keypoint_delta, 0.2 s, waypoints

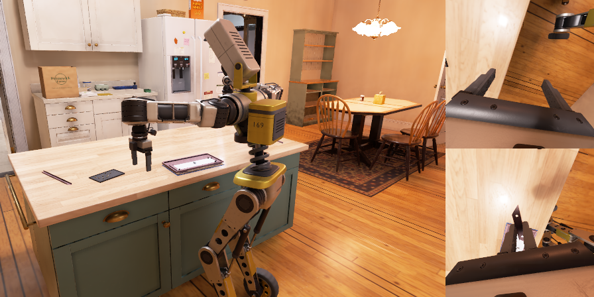R 35 362 1862, 1 100 0, 90 -1 -43, 14. L -349 480 1265, 0 100 0, 73 0 -68, 97. Base. Camera 620, 1 30 95, 100 -2 0

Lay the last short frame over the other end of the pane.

R493500498513500494488500507 L500500495502500501499500498 B500500440
